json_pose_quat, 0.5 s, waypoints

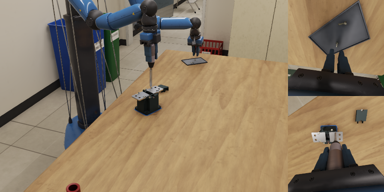R 637 -42 248, 6 2 -100, -22 98 1, 35. L 364 586 48, -10 24 -97, -90 -43 -1, 14. Base. Camera 1642 -910 737, -69 56 -46, 64 77 -2
{"right": {"position": [0.637, -0.042, 0.248], "rotation": [0.029, -0.112, 0.993, 0.006], "gripper": 0.035}, "left": {"position": [0.364, 0.586, 0.048], "rotation": [0.075, -0.839, 0.529, 0.107], "gripper": 0.014}, "base": [0.000, 0.000, 0.000]}

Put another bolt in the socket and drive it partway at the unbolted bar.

{"right": {"position": [0.636, -0.041, 0.240], "rotation": [0.030, -0.111, 0.993, 0.005], "gripper": 0.026}, "left": {"position": [0.364, 0.585, 0.047], "rotation": [0.072, -0.840, 0.527, 0.108]}, "base": [0.001, -0.001, 0.000]}
